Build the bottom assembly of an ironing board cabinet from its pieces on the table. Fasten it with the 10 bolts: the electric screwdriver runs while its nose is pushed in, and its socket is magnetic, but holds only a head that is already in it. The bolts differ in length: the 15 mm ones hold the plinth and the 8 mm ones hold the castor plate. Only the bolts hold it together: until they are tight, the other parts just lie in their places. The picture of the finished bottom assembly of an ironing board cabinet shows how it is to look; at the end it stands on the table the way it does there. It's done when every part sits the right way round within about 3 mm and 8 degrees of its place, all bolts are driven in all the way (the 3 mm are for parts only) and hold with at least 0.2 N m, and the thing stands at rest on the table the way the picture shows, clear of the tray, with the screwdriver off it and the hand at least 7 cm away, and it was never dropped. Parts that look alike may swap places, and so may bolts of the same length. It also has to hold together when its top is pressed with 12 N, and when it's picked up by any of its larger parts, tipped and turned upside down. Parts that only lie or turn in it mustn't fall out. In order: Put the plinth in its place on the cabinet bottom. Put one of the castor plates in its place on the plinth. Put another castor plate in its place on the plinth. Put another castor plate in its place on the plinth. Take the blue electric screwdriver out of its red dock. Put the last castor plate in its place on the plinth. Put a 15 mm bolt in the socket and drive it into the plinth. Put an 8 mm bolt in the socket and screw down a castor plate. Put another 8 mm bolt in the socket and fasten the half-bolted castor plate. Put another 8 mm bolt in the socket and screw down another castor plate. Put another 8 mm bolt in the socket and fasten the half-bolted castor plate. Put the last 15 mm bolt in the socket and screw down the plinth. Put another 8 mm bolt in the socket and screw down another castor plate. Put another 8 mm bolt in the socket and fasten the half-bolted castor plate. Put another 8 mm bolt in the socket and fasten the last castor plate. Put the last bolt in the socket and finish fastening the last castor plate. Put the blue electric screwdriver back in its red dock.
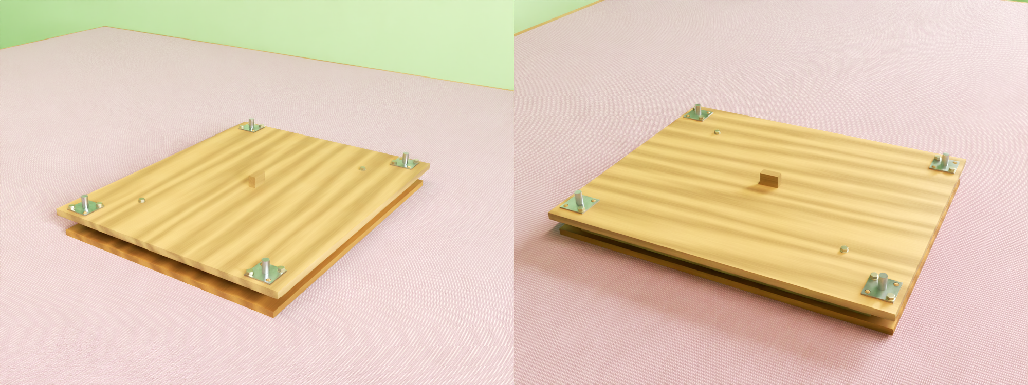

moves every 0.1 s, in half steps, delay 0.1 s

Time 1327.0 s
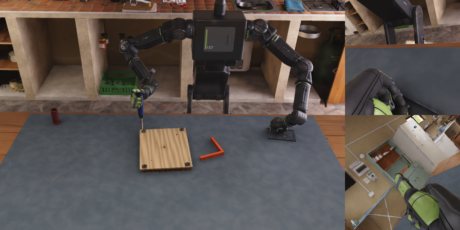C534 R469734617532505405407484468000t565595580i522544568m505542571r489540572l471544571e442712730 L653797644513598518570504429000t518461606i519446608m506456572r491460564l479461557e679716676

L501494502498496501500
L501494502498494501500t500499500i499498500
L501490502500492500500t500499500m500500501r500500501l500500501
L500486500500490500500m500500502r500500502l500500502
L501484497500488500500
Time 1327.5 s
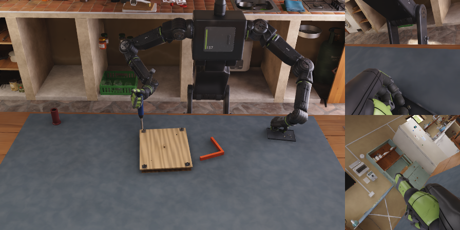C534 R469734617532505405407484468000t565595580i522544568m505542571r489540572l471544571e442712730 L653796643511598518574504433000t518463606i518443608m507456573r491460565l479461559e681715678

L501486497500490500500
L501488497500494500500t500501500
L499492498
L500494500
hold
